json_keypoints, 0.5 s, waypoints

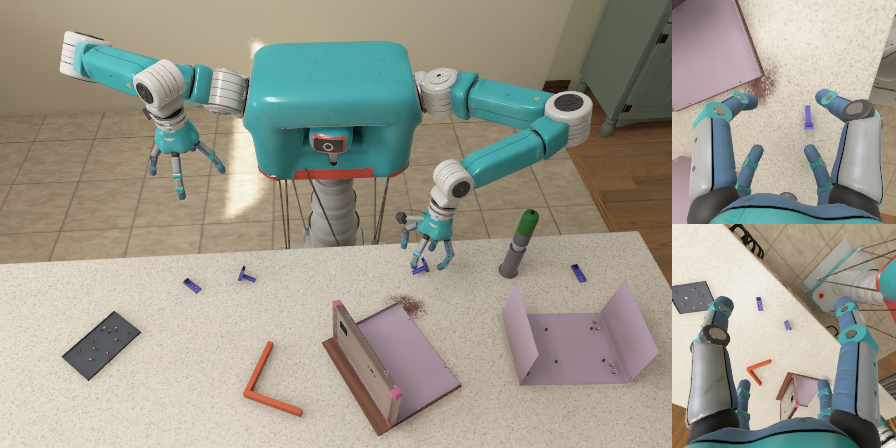R 335 -317 327, 0 1 -100, 0 100 1, 126, tips 0 -73 123, 72 0 123, 0 72 123, -72 0 123. L 418 202 108, 21 -21 -96, -62 -78 4, 83, tips 0 52 123, 45 0 123, 0 -45 123, -45 0 123. Base. Camera 1151 -21 1088, -65 2 -76, 3 100 -1
{"right": {"points": [335.0, -317.7, 447.3, 334.6, -390.0, 326.8, 335.2, -243.9, 327.7], "thumb": [0.0, -72.6, 123.2], "index": [72.4, 0.0, 123.3], "middle": [0.0, 72.4, 123.3], "ring": [-72.4, 0.0, 123.3]}, "left": {"points": [392.8, 227.3, 222.4, 385.3, 161.4, 109.8, 449.8, 242.2, 105.7], "thumb": [0.0, 51.6, 123.3], "index": [44.6, 0.0, 123.1], "middle": [0.0, -45.3, 123.3], "ring": [-44.6, 0.0, 123.0]}, "base": [0.0, 0.0, 0.000]}

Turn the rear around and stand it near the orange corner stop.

{"left": {"points": [423.5, 182.3, 253.5, 455.2, 134.7, 141.2, 465.0, 210.7, 138.0], "thumb": [0.0, 38.3, 122.3], "index": [26.5, 0.0, 120.1], "middle": [0.0, -26.4, 120.4], "ring": [-26.5, 0.0, 120.1]}}
